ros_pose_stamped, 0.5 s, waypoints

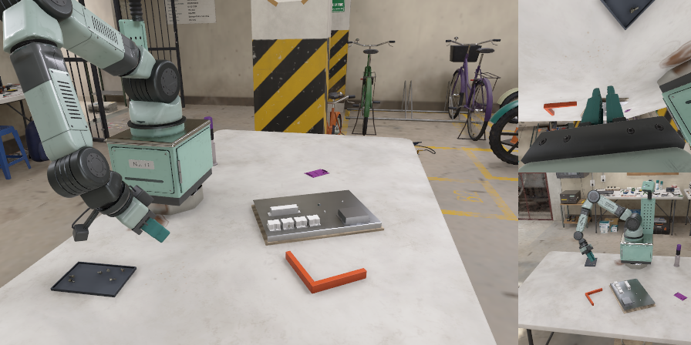R 161 -344 869, 26 53 -81, -84 53 7, 13. Camera 550 -932 1271, -25 89 -37, 97 26 -2
pose: {position: {x: 0.1608, y: -0.3440, z: 0.8691}, orientation: {x: -0.449, y: 0.838, z: 0.180, w: 0.253}}
gripper: {position: 0.0126}

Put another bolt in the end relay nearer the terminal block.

pose: {position: {x: 0.0572, y: -0.3947, z: 0.8151}, orientation: {x: -0.289, y: 0.839, z: 0.154, w: 0.434}}
gripper: {position: 0.0124}
